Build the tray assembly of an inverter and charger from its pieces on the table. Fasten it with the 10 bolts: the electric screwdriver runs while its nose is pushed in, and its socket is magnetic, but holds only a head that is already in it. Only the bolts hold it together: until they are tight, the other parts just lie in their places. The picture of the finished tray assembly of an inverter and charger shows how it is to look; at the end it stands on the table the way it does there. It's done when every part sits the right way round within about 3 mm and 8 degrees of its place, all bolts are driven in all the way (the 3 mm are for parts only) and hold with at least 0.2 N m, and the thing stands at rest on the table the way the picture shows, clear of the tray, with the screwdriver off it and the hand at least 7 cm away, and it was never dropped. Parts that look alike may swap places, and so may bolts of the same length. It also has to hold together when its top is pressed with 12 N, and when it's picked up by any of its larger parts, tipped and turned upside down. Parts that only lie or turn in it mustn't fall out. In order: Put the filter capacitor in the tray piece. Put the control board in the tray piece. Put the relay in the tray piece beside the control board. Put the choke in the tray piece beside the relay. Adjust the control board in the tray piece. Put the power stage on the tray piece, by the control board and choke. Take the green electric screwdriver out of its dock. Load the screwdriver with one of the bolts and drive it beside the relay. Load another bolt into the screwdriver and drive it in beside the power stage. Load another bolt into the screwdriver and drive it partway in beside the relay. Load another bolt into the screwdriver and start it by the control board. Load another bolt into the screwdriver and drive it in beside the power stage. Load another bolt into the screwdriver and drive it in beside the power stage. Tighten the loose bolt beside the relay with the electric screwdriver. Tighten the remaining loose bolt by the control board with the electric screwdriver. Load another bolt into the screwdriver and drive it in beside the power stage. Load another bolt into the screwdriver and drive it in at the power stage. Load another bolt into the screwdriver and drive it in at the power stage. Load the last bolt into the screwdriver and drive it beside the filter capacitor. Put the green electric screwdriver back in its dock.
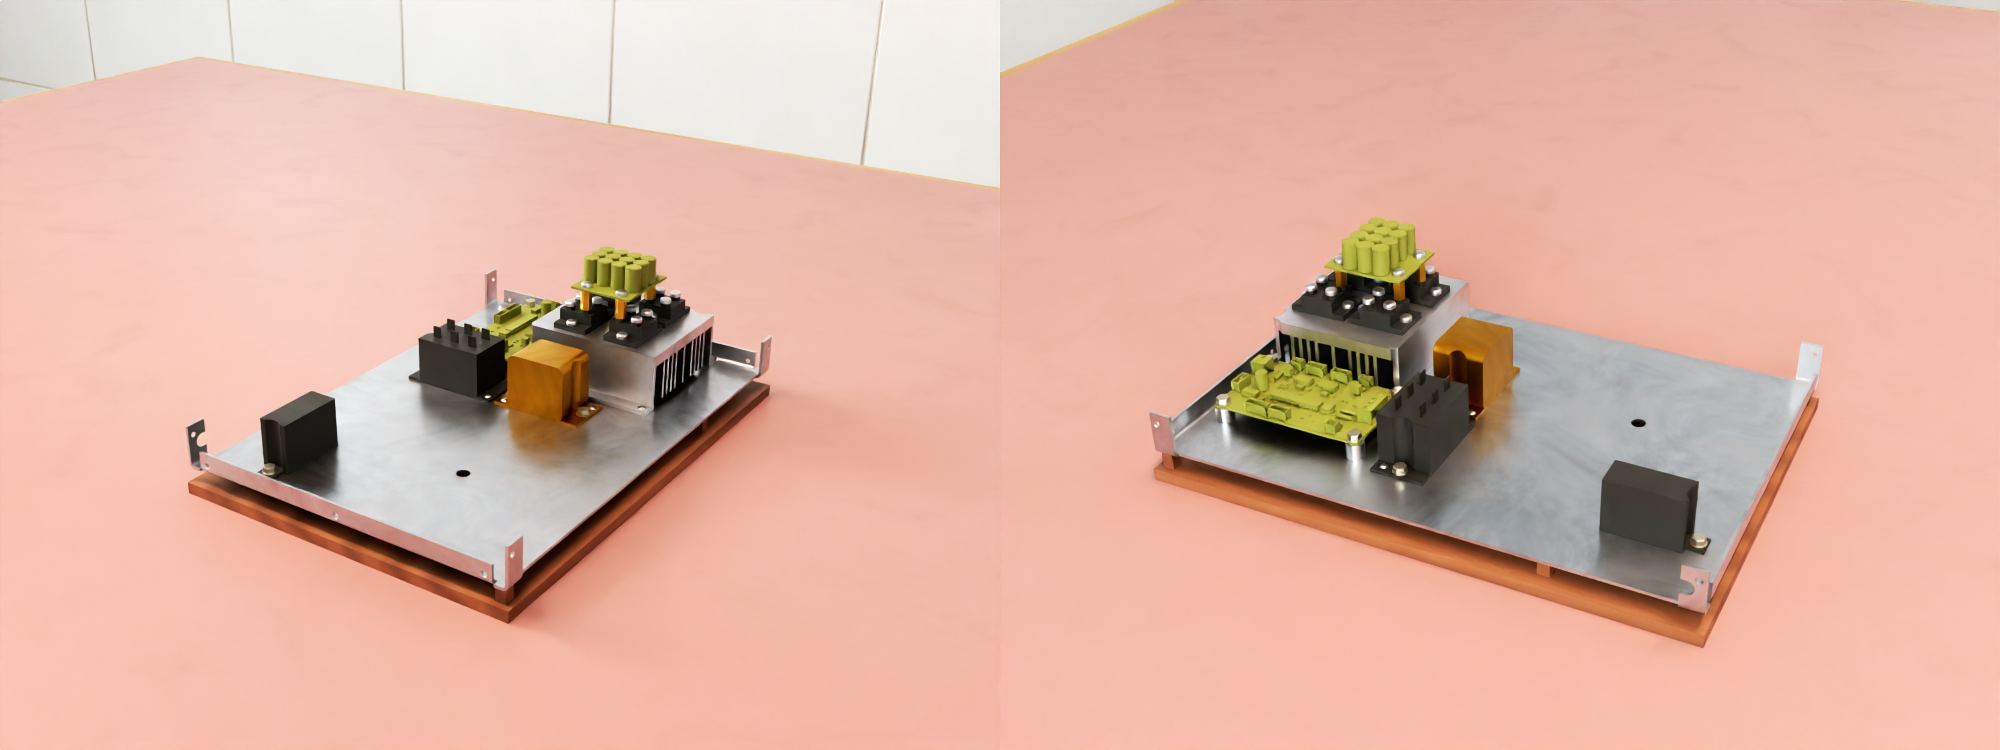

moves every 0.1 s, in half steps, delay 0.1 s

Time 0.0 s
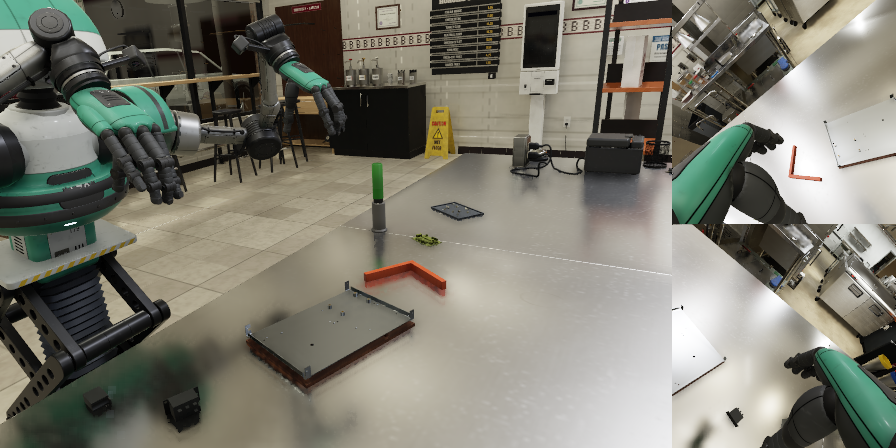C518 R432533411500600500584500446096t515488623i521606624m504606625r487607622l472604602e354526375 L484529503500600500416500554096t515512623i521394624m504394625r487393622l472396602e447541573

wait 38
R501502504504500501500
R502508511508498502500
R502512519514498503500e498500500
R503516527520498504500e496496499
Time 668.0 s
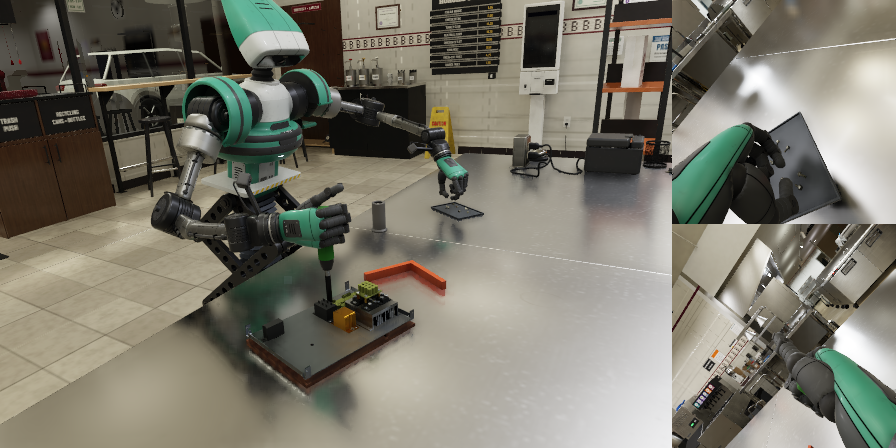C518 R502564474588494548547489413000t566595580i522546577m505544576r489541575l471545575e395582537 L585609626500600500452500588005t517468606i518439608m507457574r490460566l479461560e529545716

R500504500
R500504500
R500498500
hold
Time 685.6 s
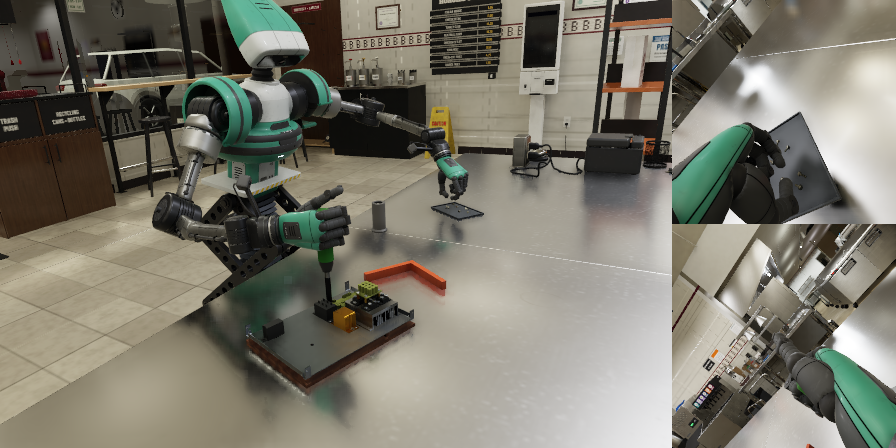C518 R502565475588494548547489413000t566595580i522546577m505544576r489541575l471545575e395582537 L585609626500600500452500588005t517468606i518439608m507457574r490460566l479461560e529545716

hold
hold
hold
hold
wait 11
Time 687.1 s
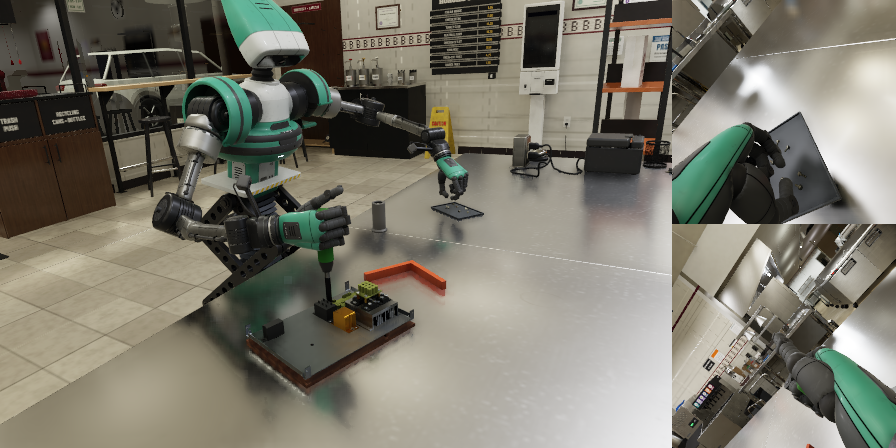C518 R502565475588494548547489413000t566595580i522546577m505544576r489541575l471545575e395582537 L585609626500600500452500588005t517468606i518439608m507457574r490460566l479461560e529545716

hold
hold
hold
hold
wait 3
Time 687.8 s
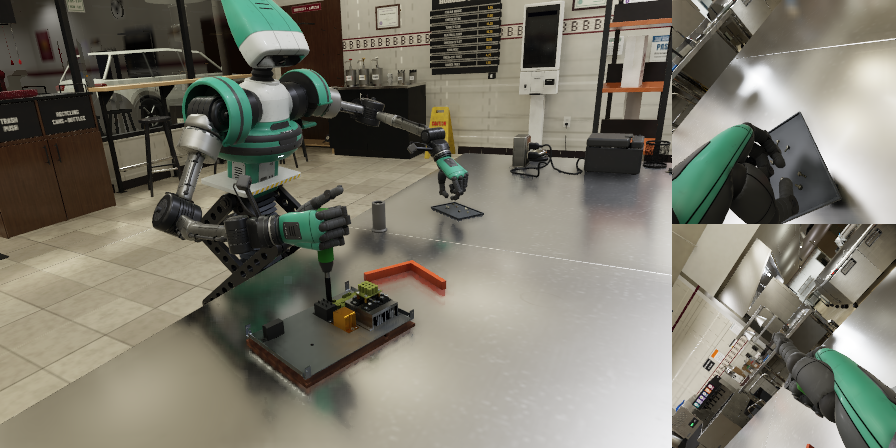C518 R502565475588494548547489413000t566595580i522546577m505544576r489541575l471545575e395582537 L585609626500600500452500588005t517468606i518439608m507457574r490460566l479461560e529545716

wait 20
R500494500 L498504500500494500500
R500490500 L494510499500488500500t500501500i500499500
R500484500 L490518498500480500500
R500482502 L488522498500476500500
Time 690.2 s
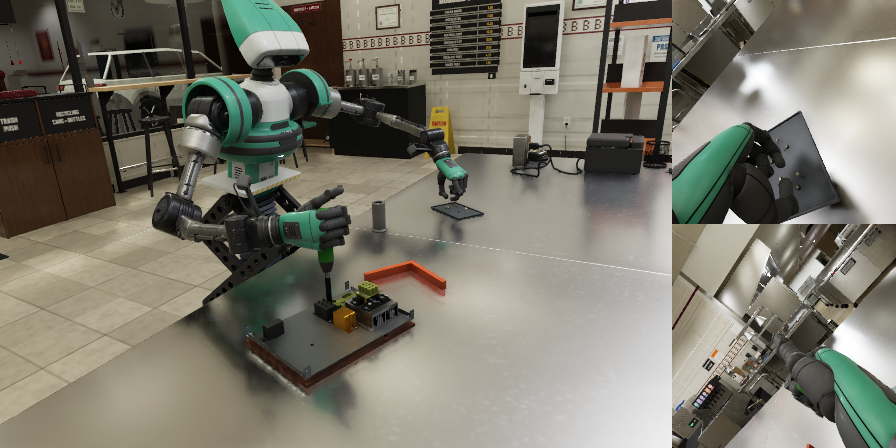C518 R502564474588494548547489413000t566595580i522546577m505544576r489541575l471545575e395582537 L584611626500600500447499585006t517468606i518438608m507457574r490460566l479461560e529546717

R500488502 L490522498498480500500
L494520499498488500500
L498516498500494498500
L498512500
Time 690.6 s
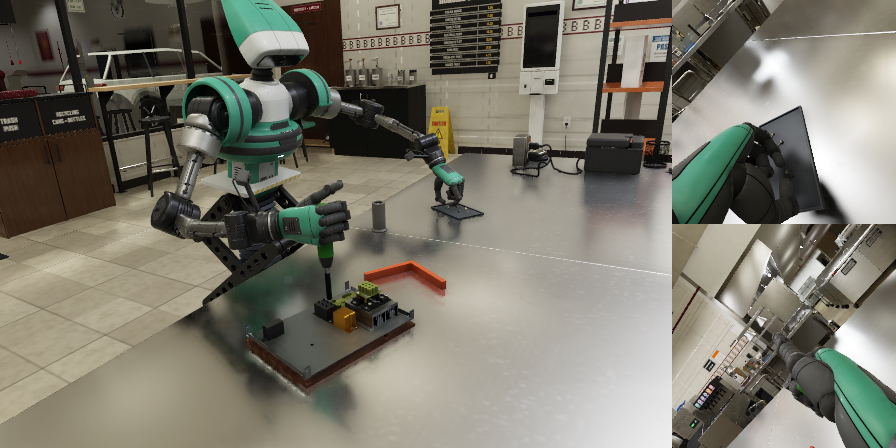C518 R502562474588494548547489413000t566595580i522546577m505544576r489541575l471545575e395582536 L583615625500600500437500577007t517469606i518438608m507457574r490460566l479461560e528548717

L500506500
L500502502
hold
hold
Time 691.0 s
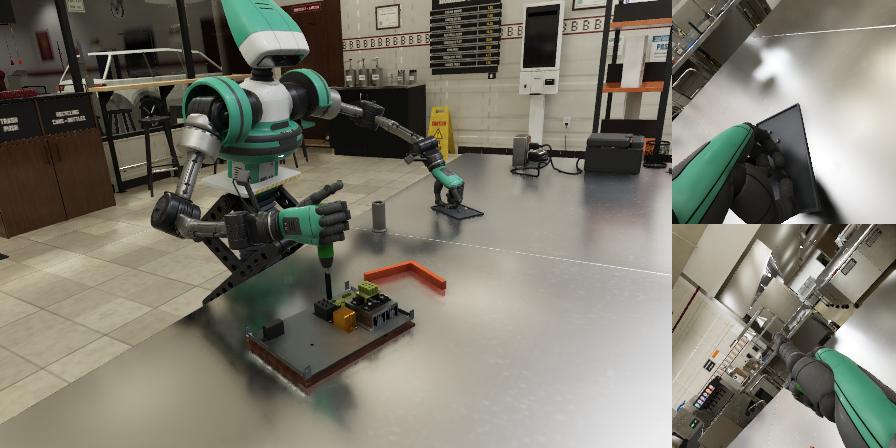C518 R502562474588494548547489413000t566595580i522546577m505544576r489541575l471545575e395582536 L583616625500600500437500577007t517469606i518438608m507457574r490460566l479461560e528548716

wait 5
L500500500
L500502500500500502500
hold
hold
L500500502
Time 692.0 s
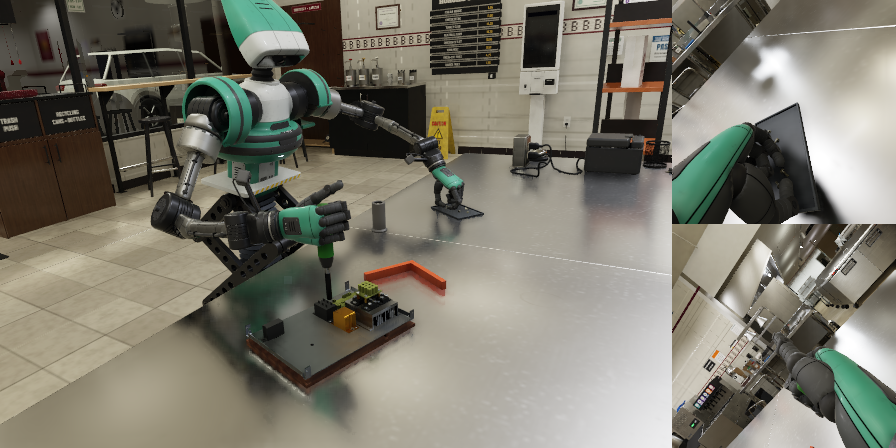C518 R502562474588494548547489413000t566595580i522546577m505544576r489541575l471545575e395582536 L583617625499600500437500577007t517469606i518438608m507457574r490460566l479461560e528548716

L500502500
hold
L500502500
L500502502
L500500500i499500500
L500498502
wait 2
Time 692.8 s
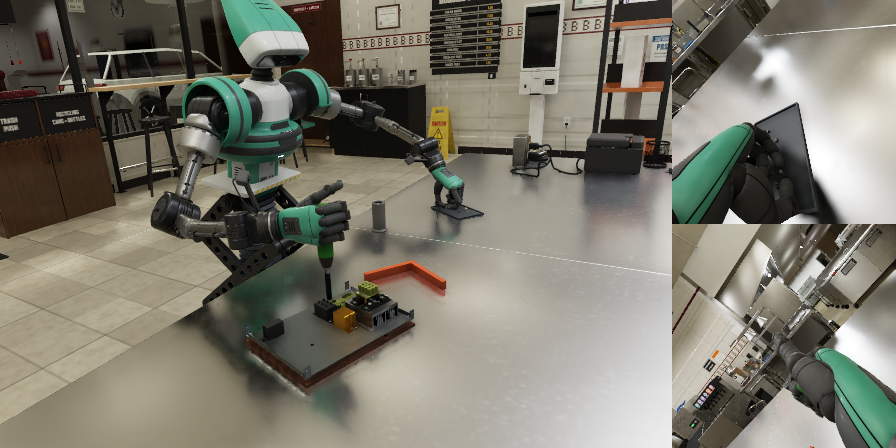C518 R502562474588494548547489413000t566595580i522546577m505544576r489541575l471545575e395582536 L583617625499600500437500577006t517469606i518438608m507457574r490460566l479461560e528548716

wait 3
L500500500
hold
Lt500495500i501505500
hold
Li501505500
Li500505500
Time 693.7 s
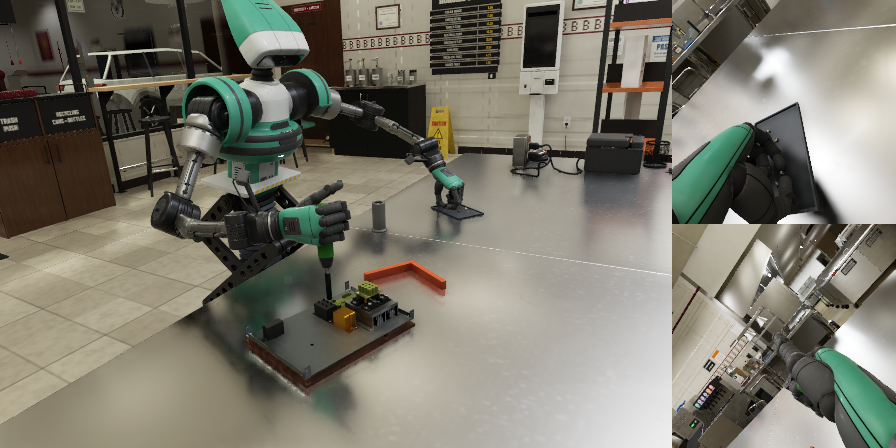C518 R502562474588494548547489413000t566595580i522546577m505544576r489541575l471545575e395582536 L583617625499600500437500577000t518464606i519443608m507457574r490460566l479461560e528548716

Lt500499500i500505500
Lt500499500i500505500
Lt500497500
hold
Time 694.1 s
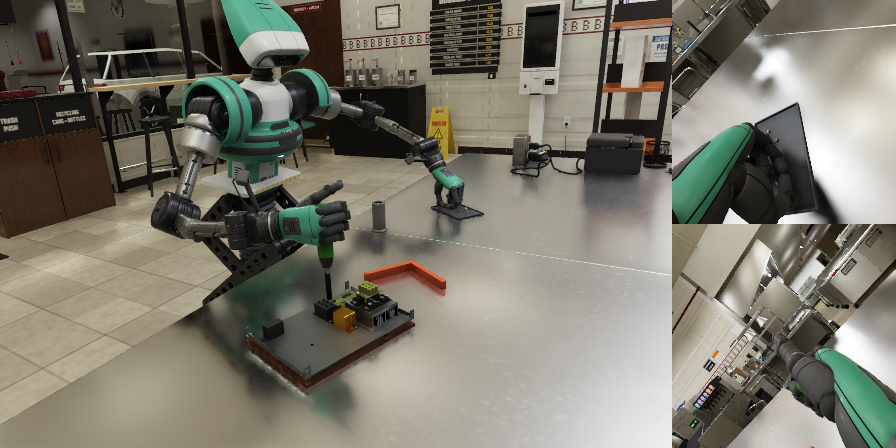C518 R502562474588494548547489413000t566595580i522546577m505544576r489541575l471545575e395582536 L583617625499600500437500577000t518463606i519448608m507457574r490460566l479461560e528548716

L500498500t500496500i500501500
L500496500t500500499i500502499
L500492500t501498498i501504497m500500497r500500497l500500498
L500490502
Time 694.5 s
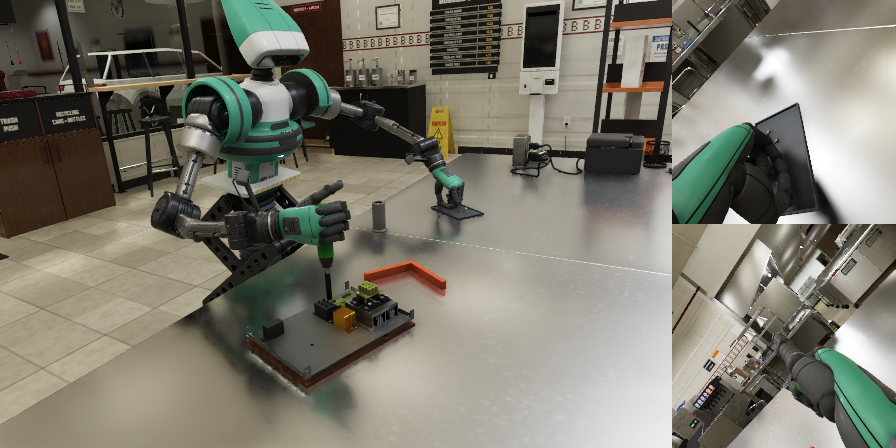C518 R502562474588494548547489413000t566595580i522546577m505544576r489541575l471545575e395582536 L583616625499600500437500577000t518462606i519448608m507457573r490460565l479461559e528548716

L500490502t500497499i501504498m500500497r500500497l500500497
Lm500500497r500500497
L498498500m500500497r500500497l500500498
Lm500500497r500500497l500499498
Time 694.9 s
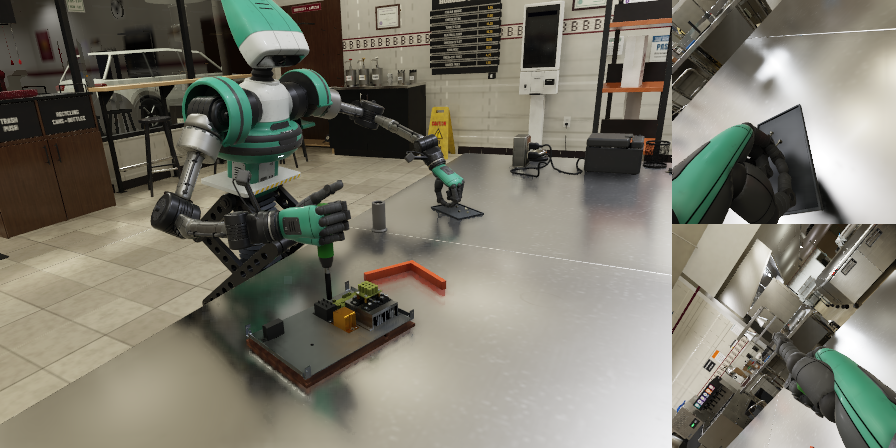C518 R502562474588494548547489413000t566595580i522546577m505544576r489541575l471545575e395582536 L583615625499600500437500577000t518462606i520449608m507457569r490460561l479460556e528548716

Lm500500497r500499498l500499498
Ll500499498
Lm500499498r500499499
Lr500499499
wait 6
R502494502 L500494500
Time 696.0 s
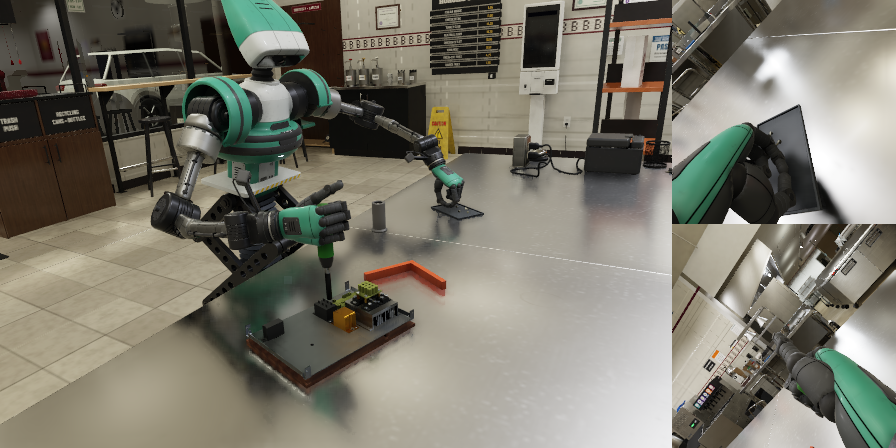C518 R502562474588494548547489413000t566595580i522546577m505544576r489541575l471545575e395582536 L583615625499600500437500577000t518462606i520449608m507456565r490458559l478459553e528548716

R503486505502498502500 L498488500498502498500
R513478515505492505500 L493472494497506495500
R525472528509486508500 L488458487497510493500
R542470543512482511500 L480446478496516491500
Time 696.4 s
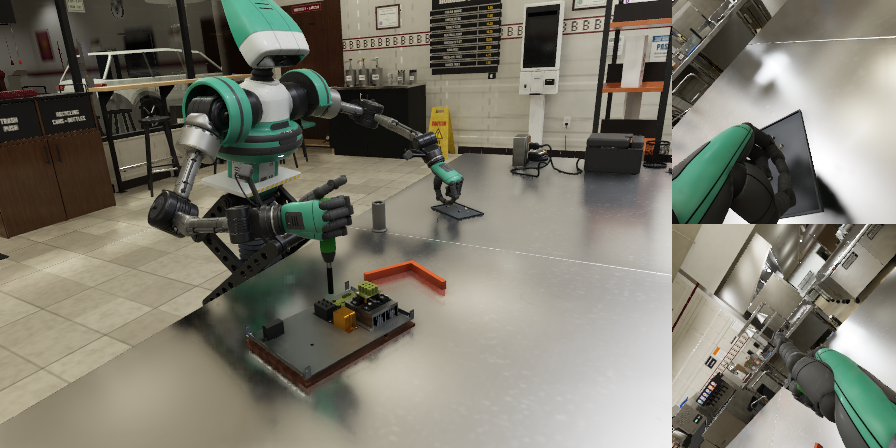C518 R504558478585494552552493415000t566595580i522546577m505544576r489541575l471545575e394579533 L581610623502600499440502580000t518462606i520449608m507456565r490458559l478459553e528546718

R555472560518478514500 L470440467493522486500
R563478572518474514500 L457444452491526484500
R566486577518474514500e516466462 L448450443491528482500
R566492579517476516500 L444462436494530480500
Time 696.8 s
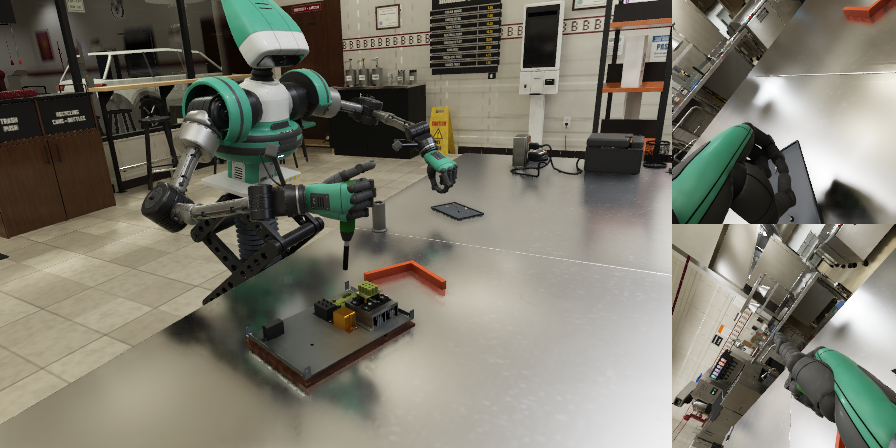C518 R518554494574494567567511427000t566595580i522546577m505544576r489541575l471545575e396572526 L573598612515599491458514590000t518462606i520449608m507456565r490458558l478459553e528545718

R566496579517478516500 L442470433494530480500
R565500581516478513500 L440480433494528480500
R565504581516478513500 L440486433496528481500
R567508581516478513500 L440492433496528479500
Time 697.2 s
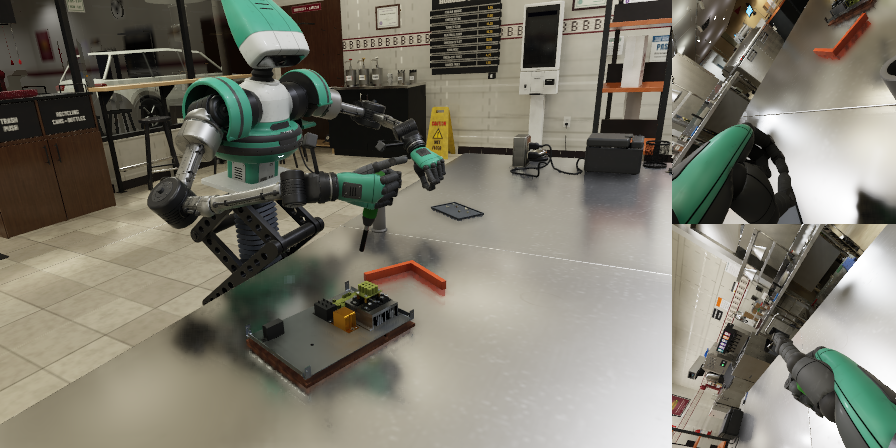C518 R531555512563491577577526441000t566595580i522546577m505544576r489541575l471545575e404569522 L561594598526595484480521596000t518462606i520449608m507456565r490458559l478459553e530549713

R571512582516478513500 L442492433496528479500e514524460
R571516582516478511500 L440498433497528477500
R567520581516478513500e571504504 L441500431498526477500
R565524581516478513500 L439504430498526477500
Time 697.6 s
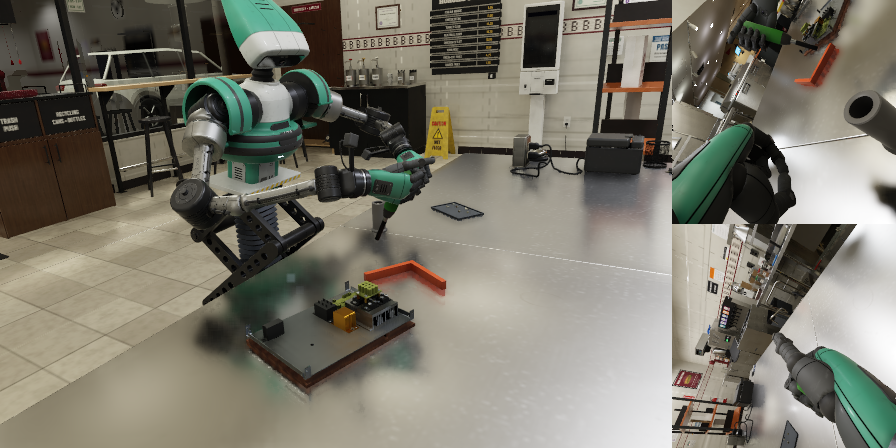C518 R543558527552487585582537456000t566595580i522546577m505544576r489541575l471545575e418571522 L551594585536590478500524597000t518462606i520449608m507456565r490458558l478459553e533555703

R564530578516478513500 L443504431499526475500
R553538570514478513500 L442512433501526476500
R539540559512480511500 L444516432501524474500
R518538544509486508500 L442520433503524474500
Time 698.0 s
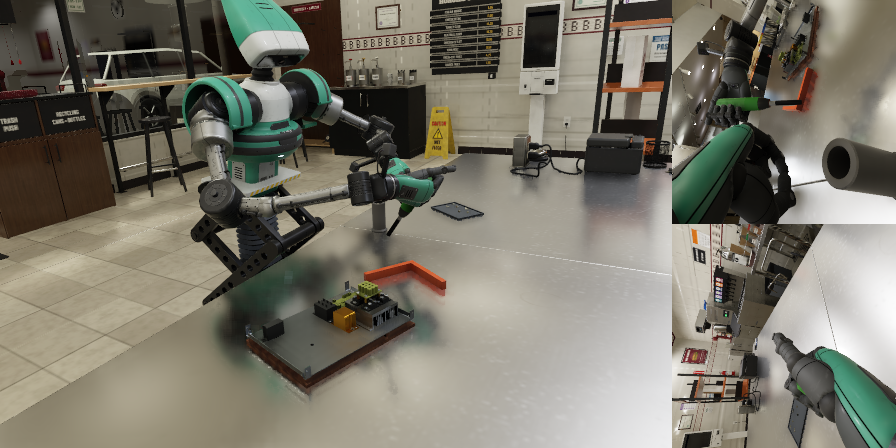C518 R554565542539481590584548474000t566595580i522546577m505544576r489541575l471545575e432573527 L540596570547583471522521595000t518462606i520449608m507456565r490458558l478459553e534562690

R500534533505492505500 L440524435503524474500
R488522520e489506502 L441530439503524474500
R487512514500498502500 L444540442504522472500
R491504506 L451548449504520472500e487520442
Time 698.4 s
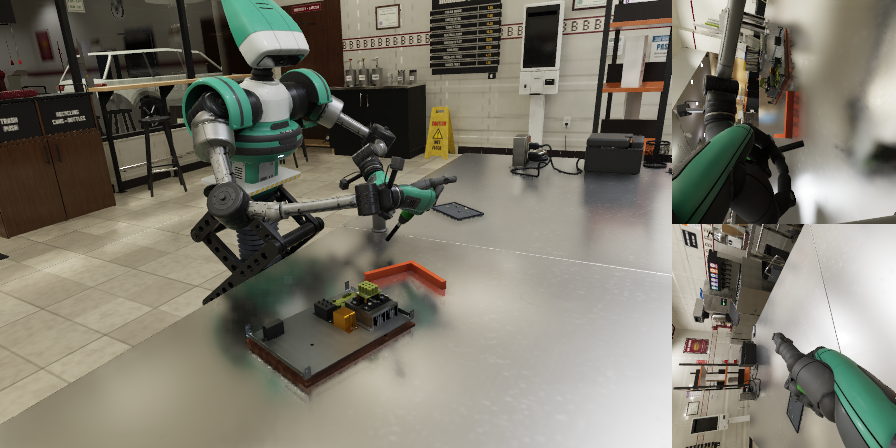C518 R552571547536479591584550478000t566595580i522546577m505544576r489541575l471545575e431575528 L529602556557574465541511591000t518461606i520449608m507456565r490458558l478459553e532568676

L458556455505520476500
L472554468504516480500
L484548480503510486500
L491536492502506492500
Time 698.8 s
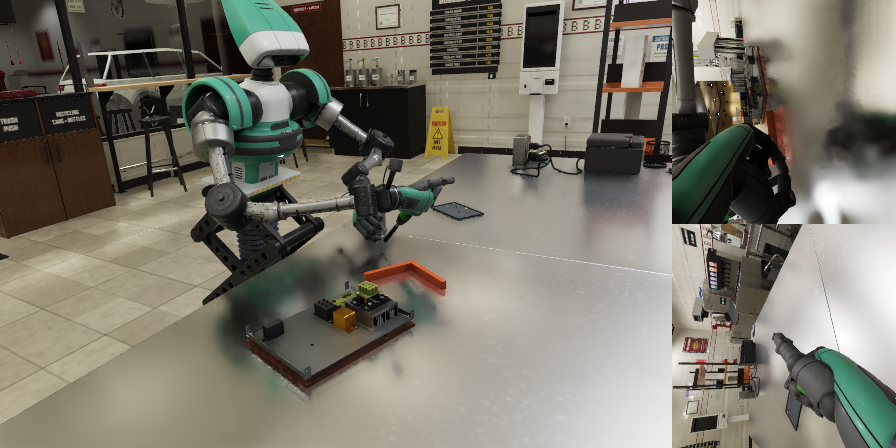C518 R552571547536479591584550479000t566595580i522546577m505544576r489541575l471545575e431575528 L523614548564566461552501586000t518461606i520449608m507456565r490458558l478459553e530571668

L497520495t501497499
L498510498
R500498500 L500506500500500500500
hold
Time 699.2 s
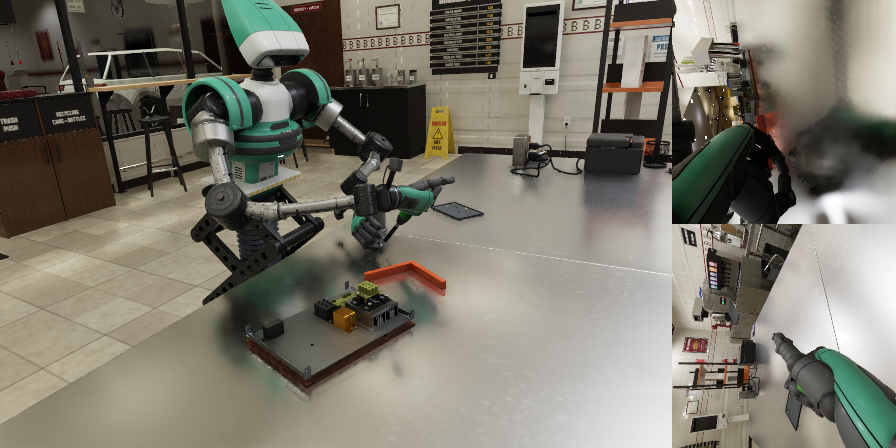C518 R552571547536479591584550479000t566595580i522546577m505544576r489541575l471545575e431575528 L523616547564566460553500585000t518461606i520449608m507456565r490458558l478459553e528573667

hold
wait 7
R498502502
R497506504
R497508504
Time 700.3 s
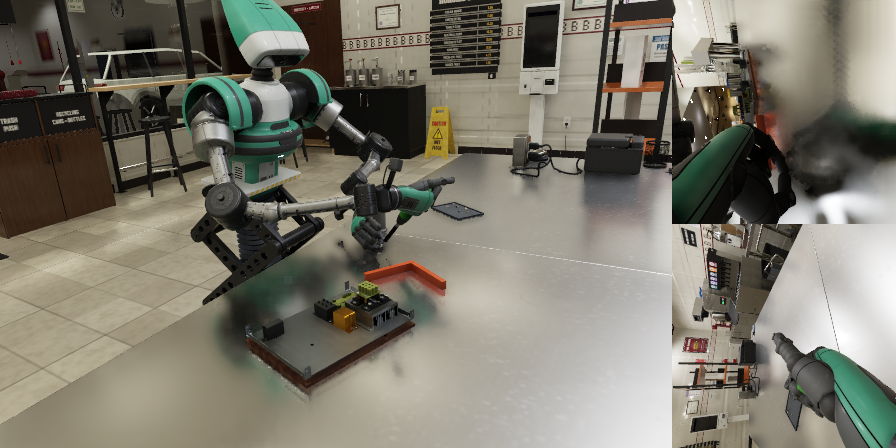C518 R552571547536479591584550479000t566595580i522546577m505544576r489541575l471545575e431576528 L523616548564566460553500585000t518461606i520449608m507456565r490458558l478459553e529573667

R497508504
R497508504 L500498500
R495506503
R493506503
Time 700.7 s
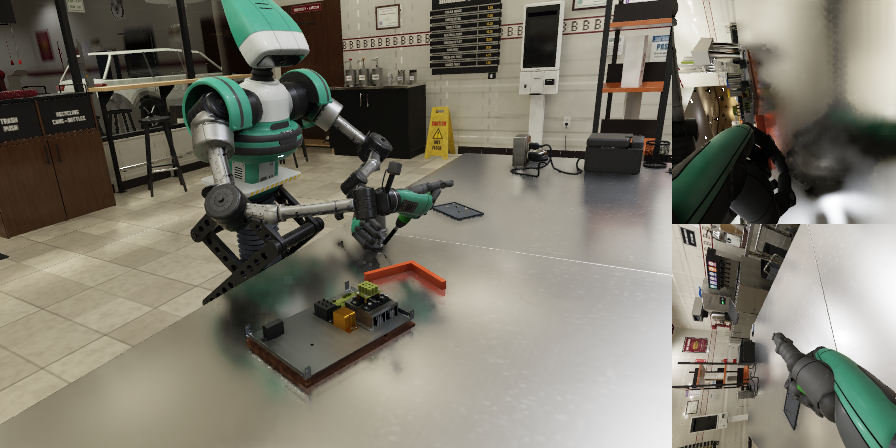C518 R551574548536479591584550479000t566595580i522546577m505544576r489541575l471545575e430576529 L523616548564566460553500585000t518461606i520449608m507456565r490458558l478459553e529573667

R493506505
R493508507
R492510511
R492512511
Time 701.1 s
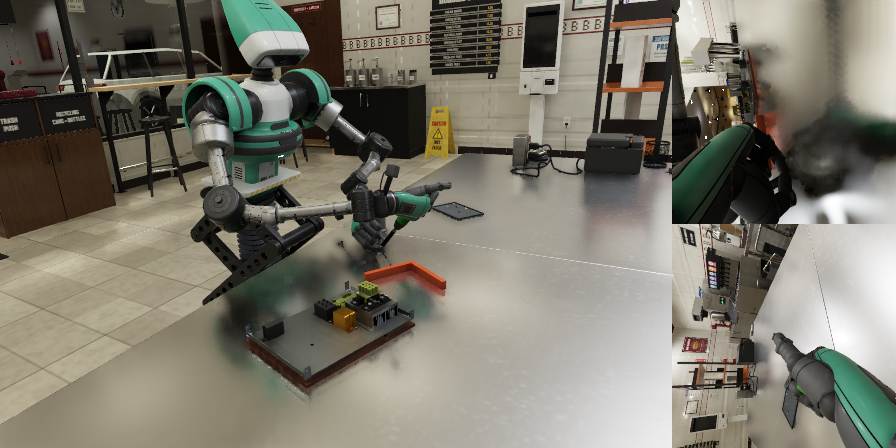C518 R550575548536480591584550478000t566595580i522546577m505544576r489541575l471545575e429577529 L523616548564566460553500585000t519462606i520449608m507456565r490458558l478459553e529573667

R492514511
R493512507 Lt499497499
hold
hold
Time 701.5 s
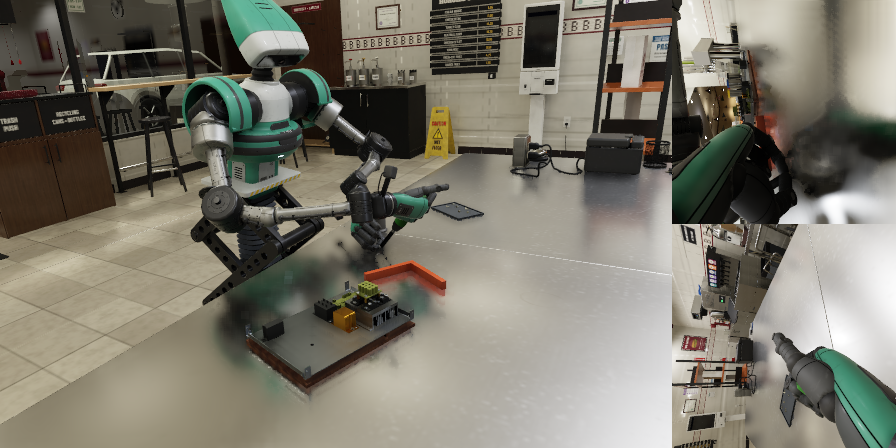C518 R549576549535481592584550478000t566595580i522546577m505544576r489541575l471545575e428577529 L522616548564566460553500585000t519462607i520449608m507456565r490458558l478459553e528573667

R499508506
R499510504 Lt499496498
hold
hold
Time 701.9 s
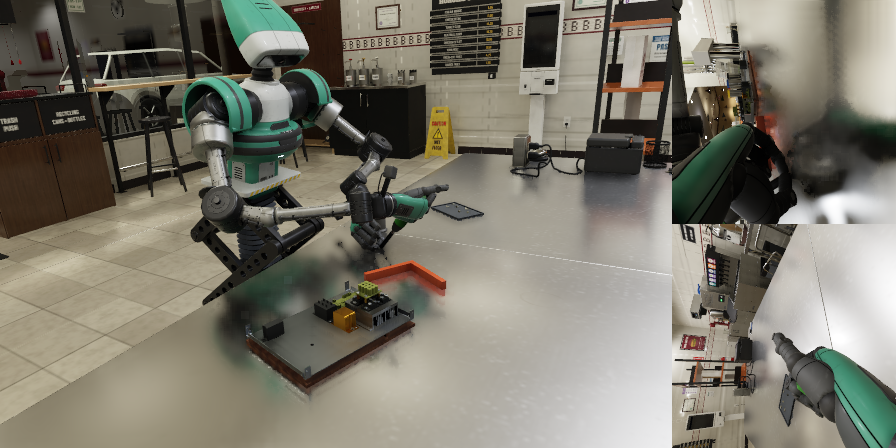C518 R549577550535481592584550478000t566595580i522546577m505544576r489541575l471545575e428577530 L522616548564566460553500585000t519462607i520449608m507456565r490458558l478459553e528573667

R497504505
hold
R497504505
hold
R500504502
R503500496
R506494493
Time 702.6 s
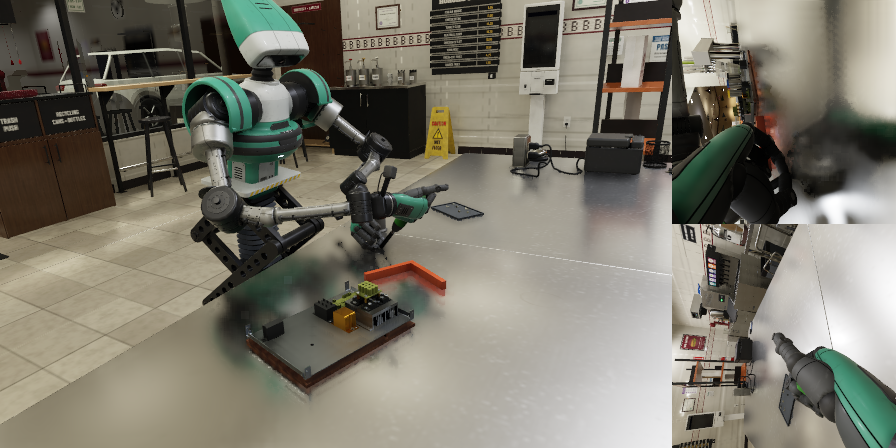C518 R549576550535481592584550478000t566595580i522546577m505544576r489541575l471545575e429577530 L522616548564566460553500585000t519462607i520449608m507456565r490458558l478459553e528573667

R506490493 L504500499
R506486493
R507486493502502500500 L500500500
R509486494
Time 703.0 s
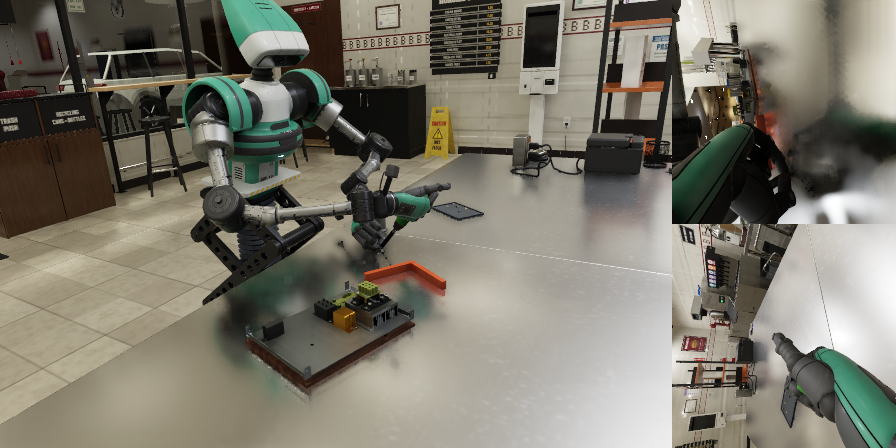C518 R550574548536480591584550479000t566595580i522546577m505544576r489541575l471545575e430577529 L523616547564566460553500585000t517462607i520449608m507456565r490458558l478459553e529573667

R509484494 Lt501496498
R509482494
R505488497
hold
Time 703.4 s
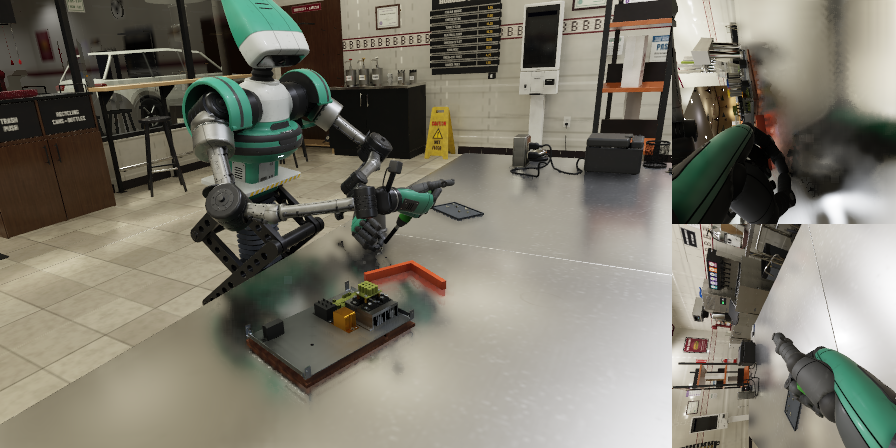C518 R553571547536479591584550479000t566595580i522546577m505544576r489541575l471545575e432576529 L523616547564566460553500585000t518462606i520449608m507456565r490458558l478459553e529573667

hold
R500498500
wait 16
Lt502496498
hold
hold
hold
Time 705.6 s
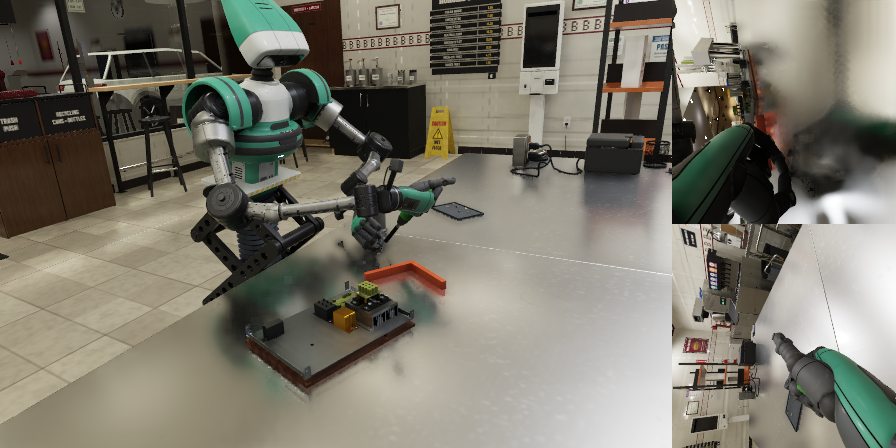C518 R553571547536479591584550479000t566595580i522546577m505544576r489541575l471545575e432576529 L523616547564566460553500585000t518462607i520449608m507456565r490458558l478459553e529573667

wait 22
R502494500 L500496502t500498499i500501499
R505490497 L499490504t500501500i500499500
R502478490496504499500 L506478509497494504500
R495466483495508497500 L517466516494488509500t500502500i500496500m500501503r500500502l500500502
